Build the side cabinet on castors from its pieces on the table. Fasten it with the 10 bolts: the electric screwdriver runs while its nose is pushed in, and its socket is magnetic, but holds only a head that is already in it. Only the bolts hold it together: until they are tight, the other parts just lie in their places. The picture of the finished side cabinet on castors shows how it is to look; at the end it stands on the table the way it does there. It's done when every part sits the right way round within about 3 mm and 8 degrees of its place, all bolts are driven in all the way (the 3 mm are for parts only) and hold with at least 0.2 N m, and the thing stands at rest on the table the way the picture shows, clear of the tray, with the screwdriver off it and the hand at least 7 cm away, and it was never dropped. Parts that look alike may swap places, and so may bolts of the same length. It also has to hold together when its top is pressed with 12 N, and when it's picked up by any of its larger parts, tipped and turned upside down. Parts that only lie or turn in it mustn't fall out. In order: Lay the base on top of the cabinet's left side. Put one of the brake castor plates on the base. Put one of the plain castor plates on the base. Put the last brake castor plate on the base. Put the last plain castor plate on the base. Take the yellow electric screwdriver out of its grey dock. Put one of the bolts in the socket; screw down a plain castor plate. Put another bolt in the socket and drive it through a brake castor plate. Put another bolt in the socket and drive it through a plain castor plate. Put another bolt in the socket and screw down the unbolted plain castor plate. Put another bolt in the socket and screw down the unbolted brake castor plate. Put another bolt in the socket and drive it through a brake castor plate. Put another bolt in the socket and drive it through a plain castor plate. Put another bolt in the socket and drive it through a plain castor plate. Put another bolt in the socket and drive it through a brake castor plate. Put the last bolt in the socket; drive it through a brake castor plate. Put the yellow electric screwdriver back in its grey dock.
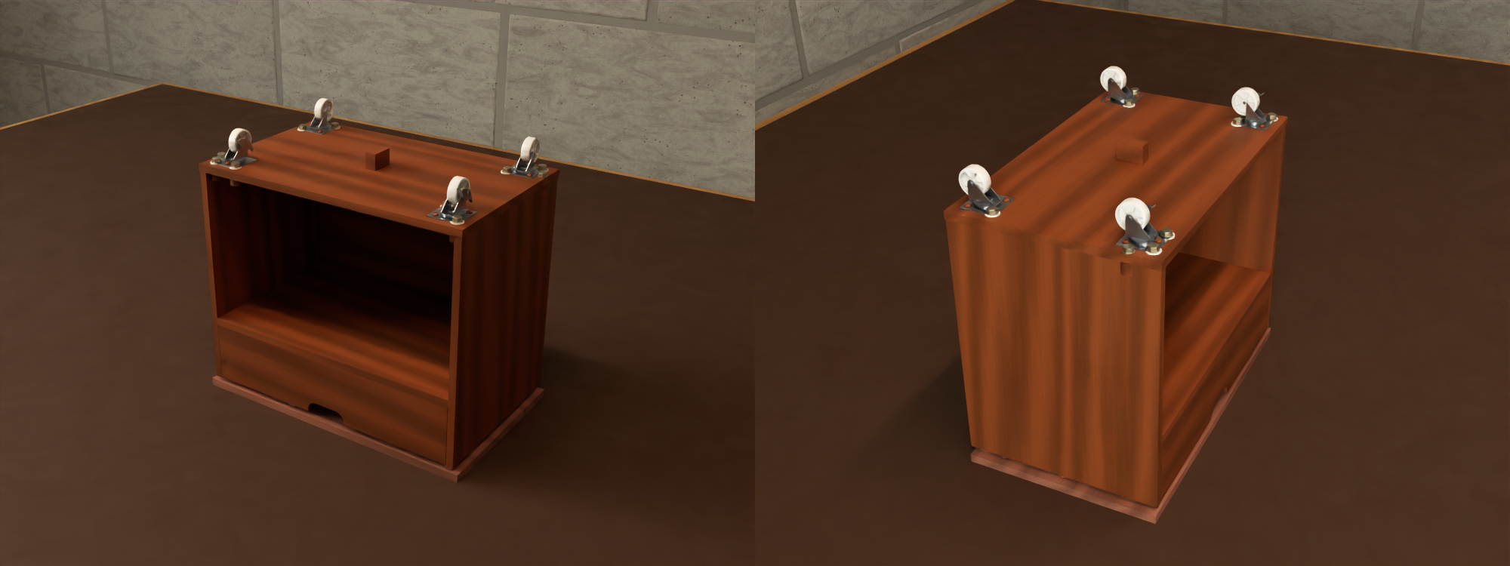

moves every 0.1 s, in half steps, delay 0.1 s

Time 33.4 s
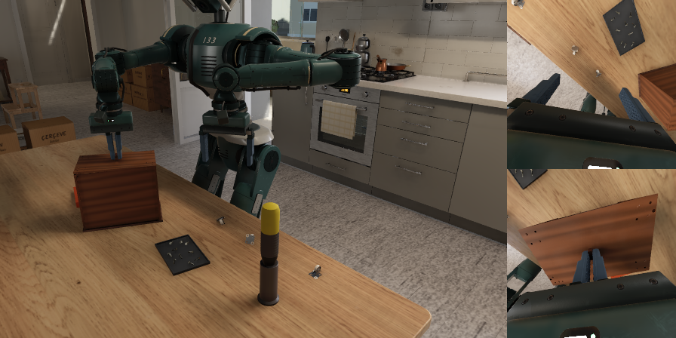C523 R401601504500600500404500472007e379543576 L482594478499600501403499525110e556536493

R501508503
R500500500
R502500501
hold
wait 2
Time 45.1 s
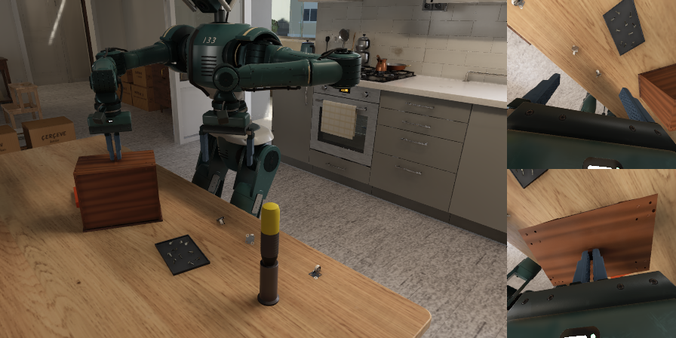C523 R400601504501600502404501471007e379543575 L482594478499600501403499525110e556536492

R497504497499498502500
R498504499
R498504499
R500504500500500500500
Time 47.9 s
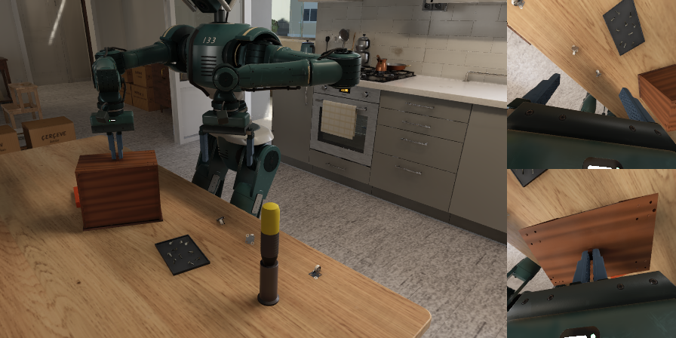C523 R401601504499600501405500470007e379542576 L482594478499600501403499525110e556536493

R503502499
R503502499
R504502499
R504504499
R503504499501498498500
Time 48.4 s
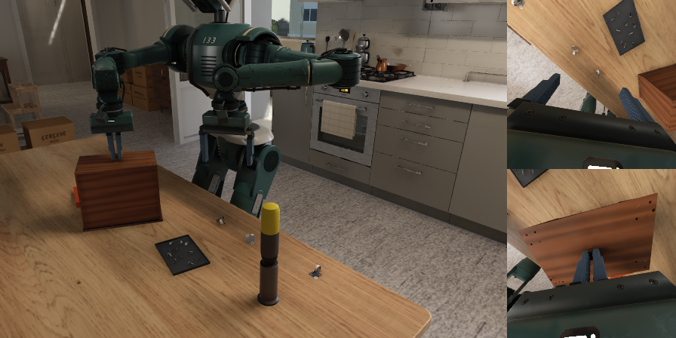C523 R401601504500600501405500470007e379543575 L482594478499600501403499525110e556536493

R503504499501496498500
R504504499500496500500
R504506501
hold
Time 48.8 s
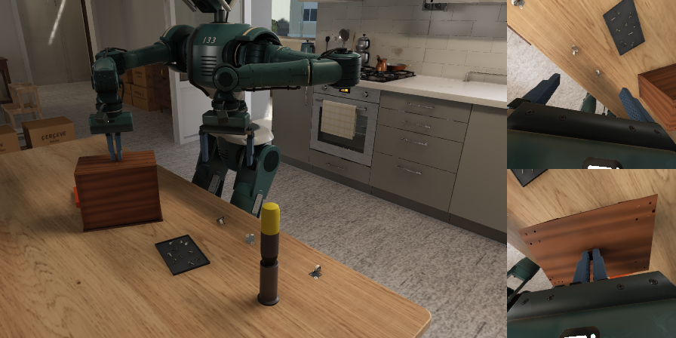C523 R401602504500600501405500469007e379543575 L482594478499600501403499525110e556536493

R502504501501502498500
hold
R502504501501504498500
R503504499
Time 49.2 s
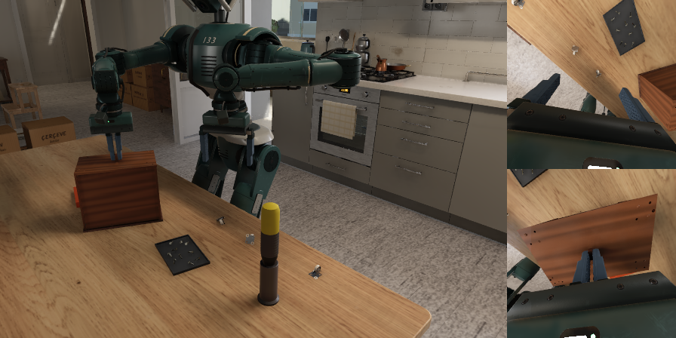C523 R401602504500600501405500470007e379543575 L482594478499600501403499525110e556536493

hold
R501504496
hold
R499504497
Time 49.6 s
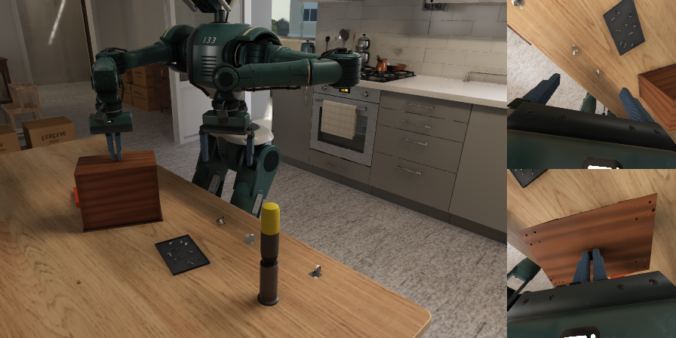C523 R401602504500600501404501470007e379543575 L482594478499600501403499525110e556536493

R497504497
R494502498
hold
R494504498
hold
R496504501499500502500
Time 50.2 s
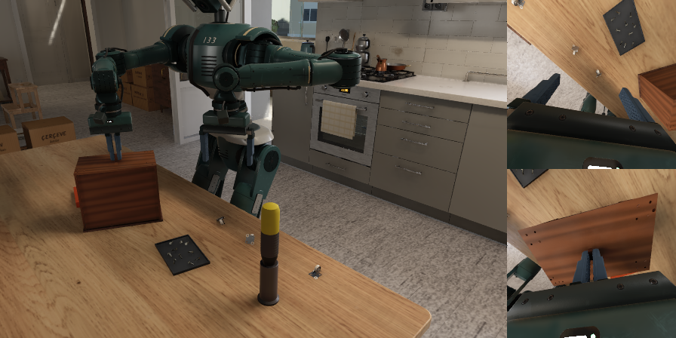C523 R400602504501600501405501470007e379543575 L482594478499600501403499525110e556536493

R497506501499498502500
R497504501
R496504501500498500500
R495504503
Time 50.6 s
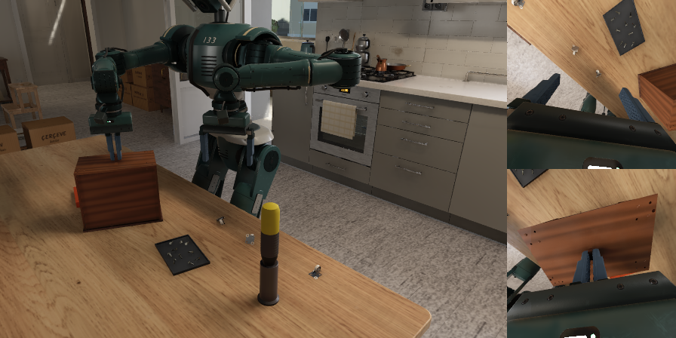C523 R400602504500600501405500470007e379543575 L482594478499600501403499525110e556536492

R492504504
R492504504
R494504506
hold
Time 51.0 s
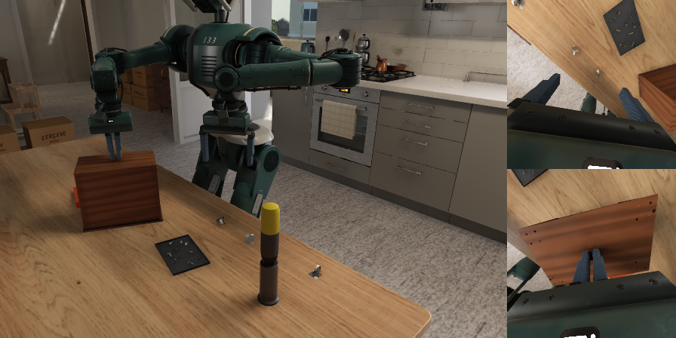C523 R400602504501600500405501469007e378543576 L482594478499600501403499525110e556536493

hold
R496504505
R499504504
R499504502
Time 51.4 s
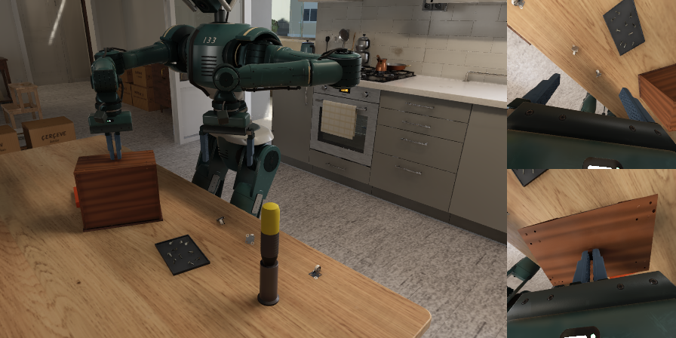C523 R400601505501600500405501469007e377543577 L482594478499600501403499525110e556536493

hold
R499504502502504501500
R502504501
R501504503502498501500
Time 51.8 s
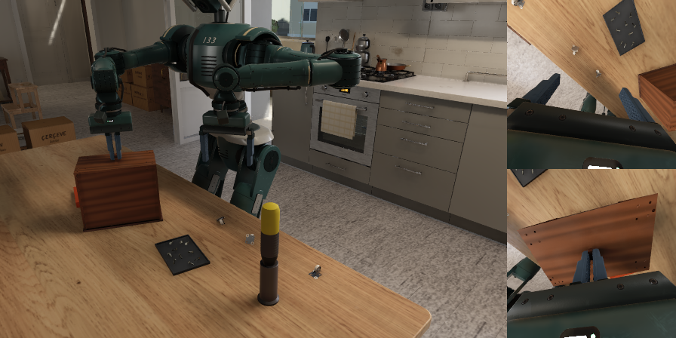C523 R400602504501600500405501470007e378543576 L482594478499600501403499525110e556536493

R501504503502496501500
R503504503500494500500
hold
R503504503503500499500
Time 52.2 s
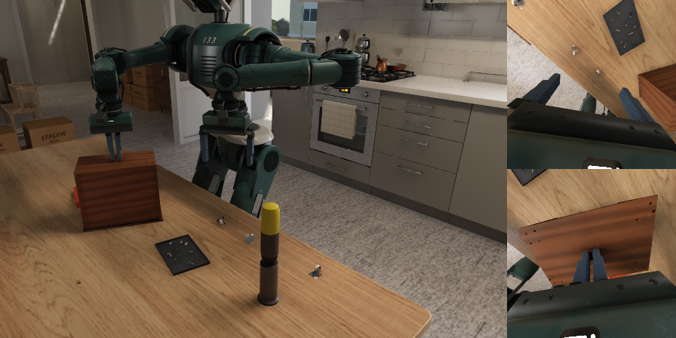C523 R400602504500600500405500468007e378543576 L482594478499600501403499525110e556536493

R504504501
hold
R503502505500502500500
R503504503500504500500
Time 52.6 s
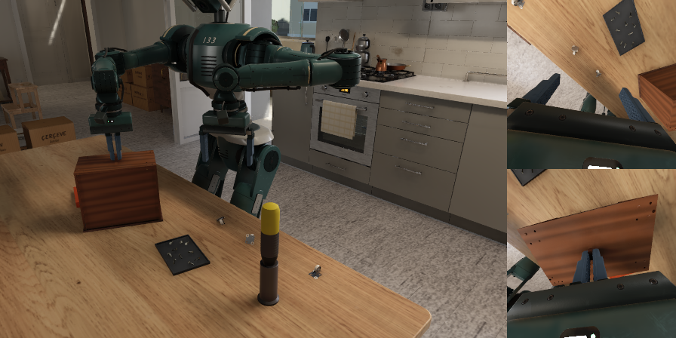C523 R400602504500600500405500469007e378543576 L482594478499600501403499525110e556536493

R502504501
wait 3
R501504503
R501504503501498498500
R503504503501494498500
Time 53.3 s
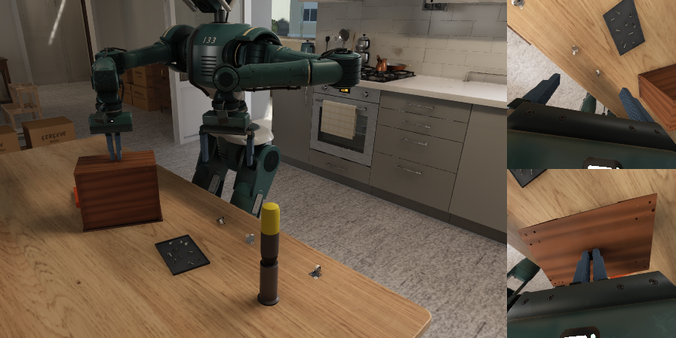C523 R400602504500600500405500470007e378543576 L482594478499600501403499525110e556536493

R503504505500492500500
R503504505502496501500
R505504504
hold
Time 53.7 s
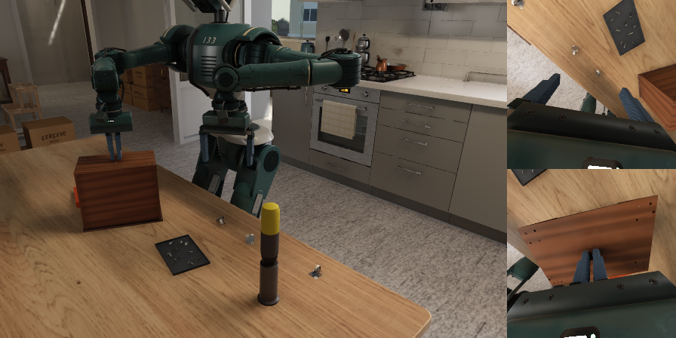C523 R400602504500600500405500468007e378543576 L482594478499600501403499525110e556536492

R507504504
hold
hold
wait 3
R506504506503500499500
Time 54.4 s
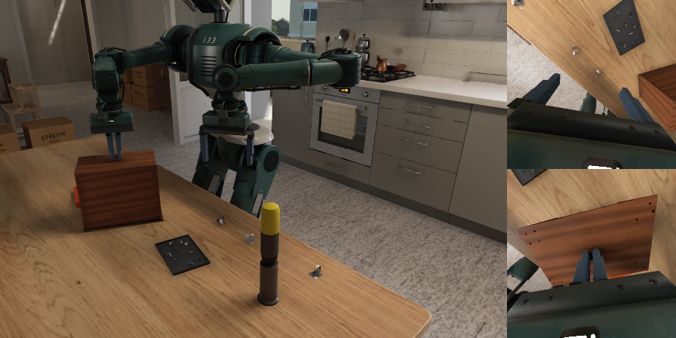C523 R400602504500600500405500468007e378543576 L482594478499600501403499525110e556536493

hold
R503504503
R504504501
R504504501
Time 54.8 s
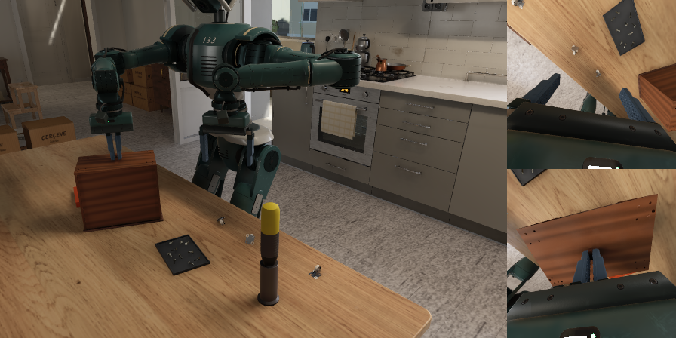C523 R400602504500600500405500469007e378543576 L482594478499600501403499525110e556536493

R504504501
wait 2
R503504503
hold
R501504503
R501504504
R502504507
R502504507
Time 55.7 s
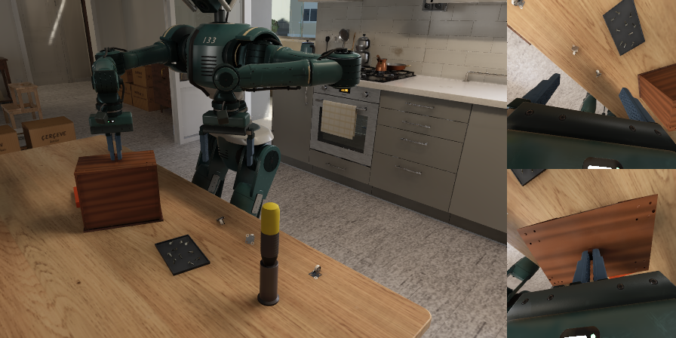C523 R400602504500600500405500469007e378543576 L482594478499600501403499525110e556536493

hold
R505504504
R508504503
hold
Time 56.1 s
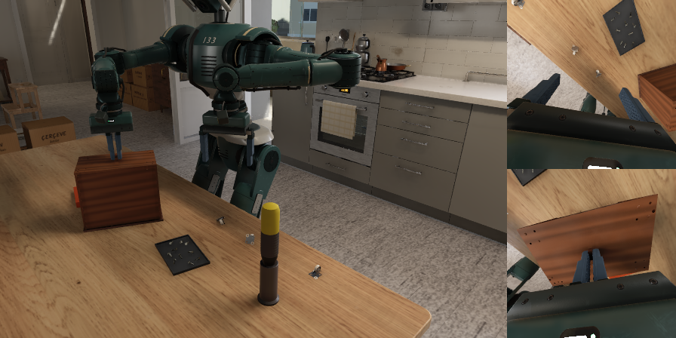C523 R400602504500600500405500469007e378543576 L482594478499600501403499525110e556536493

R506504502
R506504500
R506504500501498498500
R504504501
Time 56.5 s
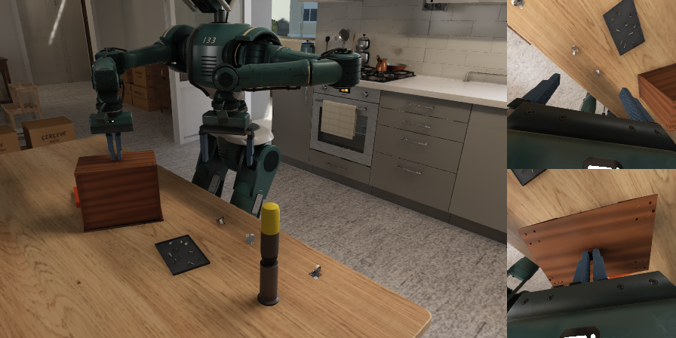C523 R400602504500600500405500468007e379543575 L482594478499600501403499525110e556536493

R504504501501496498500
R502504501
hold
hold
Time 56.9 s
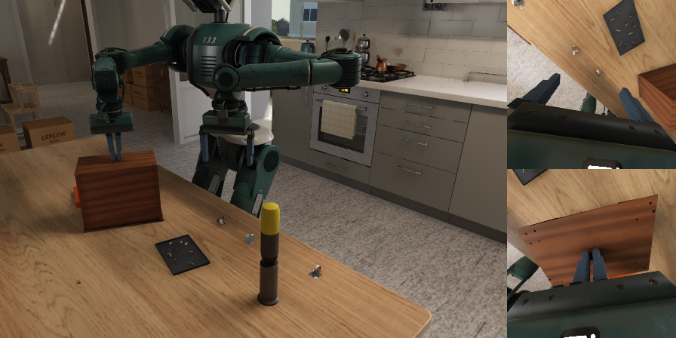C523 R401602504500600500406500467007e379543575 L482594478499600501403499525110e556536493

R502502501500500500500
R502504501500502500500
R500504500
hold
hold
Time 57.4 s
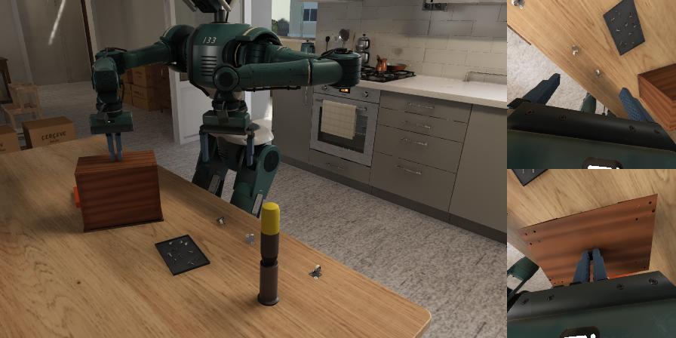C523 R401602504500600500405500468007e379543575 L482594478499600501403499525110e556536493

R498502499
R496504499
hold
R494504500
hold
R491502501
R491504503
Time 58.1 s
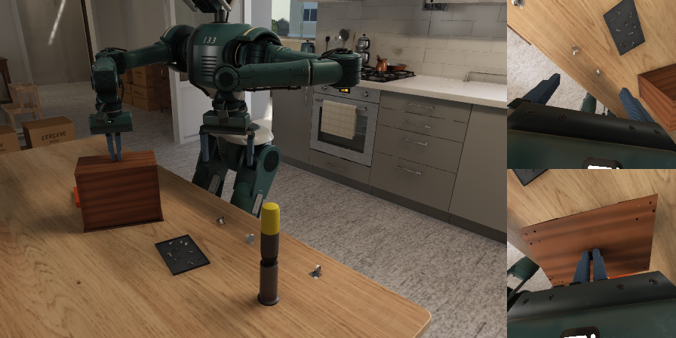C523 R401602504501600500405501468007e379543576 L482594478499600501403499525110e556536493

R490504505
R490504505
R490504505
R492504504502500501500
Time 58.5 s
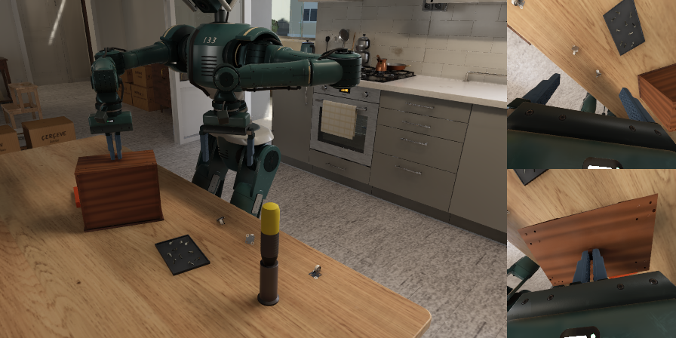C523 R400602504501600500405501467007e378543576 L482594478499600501403499525110e556536493

R493502502
R496498501501498503500
R498498499501496503500
R500500500501496503500
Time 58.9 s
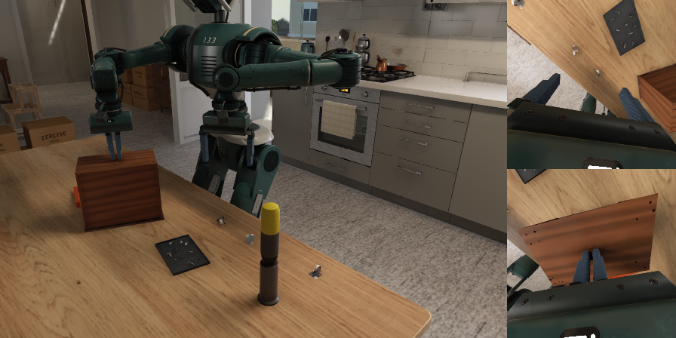C523 R400601505501600500406501466007e378543576 L482594478499600501403499525110e556536493

R500502500502496501500
R498504499500496500500
hold
R498506499
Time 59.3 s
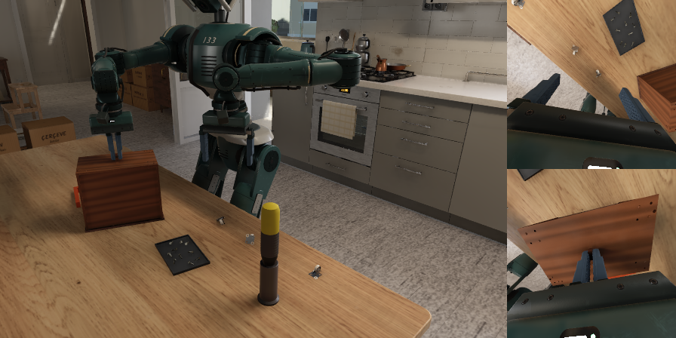C523 R401602505501600501407501464007e378543576 L482594478499600501403499525110e556536493

hold
R500506500500500500500
R500506500500502500500
hold
R500504500502502501500
R500504500504500499500
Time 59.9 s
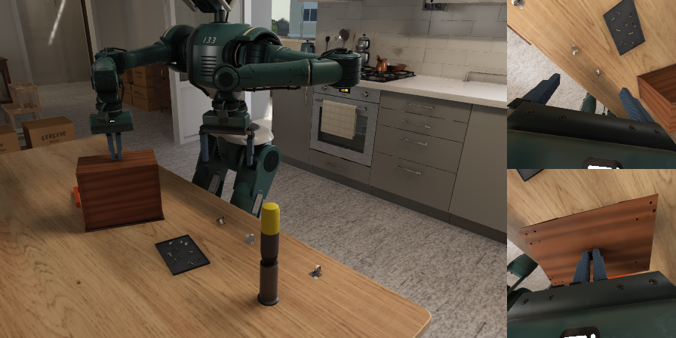C523 R401602505501600501406501465007e378543576 L482594478499600501403499525110e556536493

hold
hold
R499504502
R501504503
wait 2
R506502502
R506504502
R506504502
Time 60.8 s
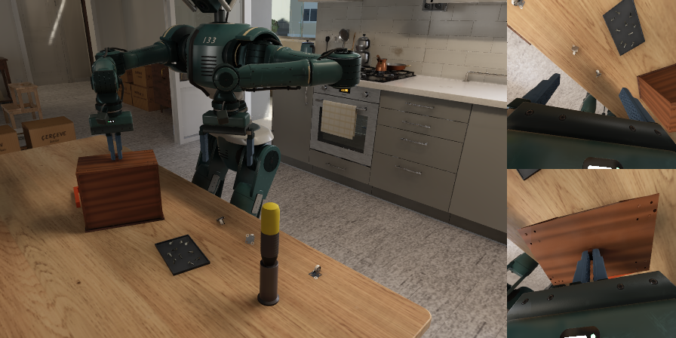C523 R401602505501600502406502465007e379543576 L482594478499600501403499525110e556536492

R508504501
R509504499
R509504497
R509504497
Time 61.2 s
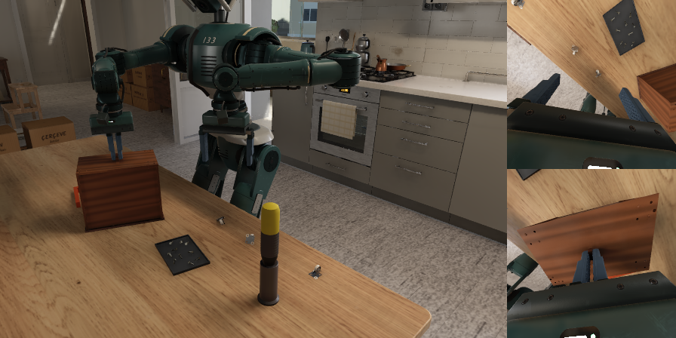C523 R401602505500600502406501465007e379543575 L482594478499600501403499525110e556536492

R510504495
R508504494
R508504494
R506504494
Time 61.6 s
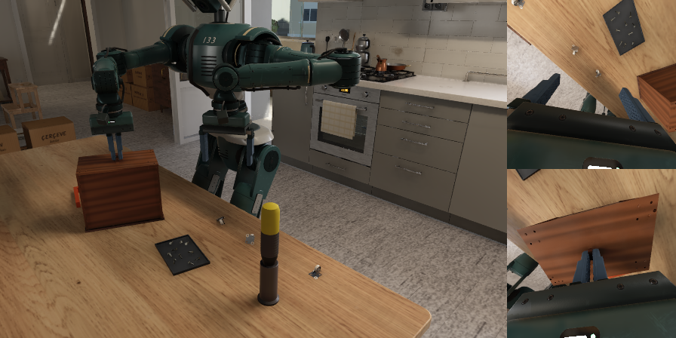C523 R401602504500600503406501465007e380542574 L482594478499600501403499525110e556536493

R504504493
R504504495
R499504497
R497504497
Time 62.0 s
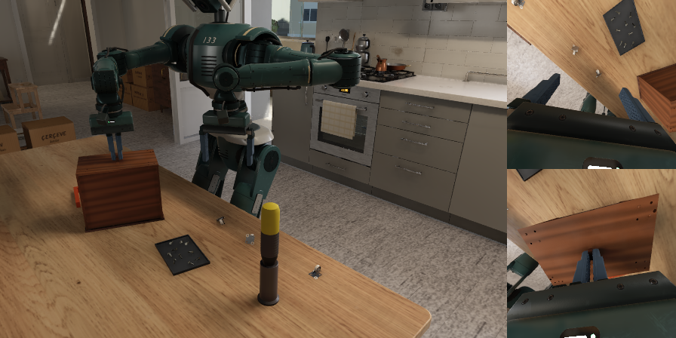C523 R401601504500600503406502465007e381542574 L482594478499600501403499525110e556536493

R494504498
R492502499
R490504499
R490504499
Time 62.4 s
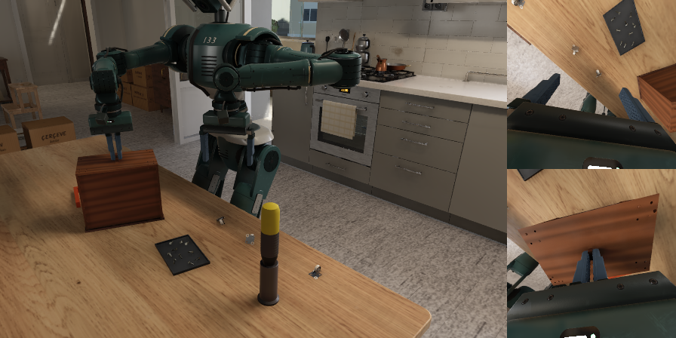C523 R401601504501600503406502465007e380543575 L482594478499600501403499525110e556536493

R490504499
R492504499499500502500
R496504501499498502500
R497504501499496502500
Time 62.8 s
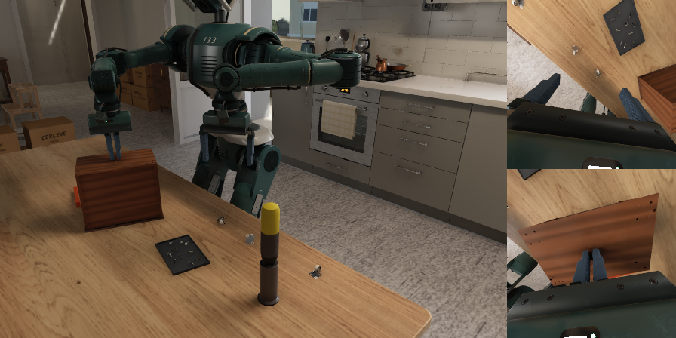C523 R400601505501600503407502464007e379543575 L482594478499600501403499525110e556536493

R500502500500496500500
R496502499500498500500
hold
R498504499
R498506499
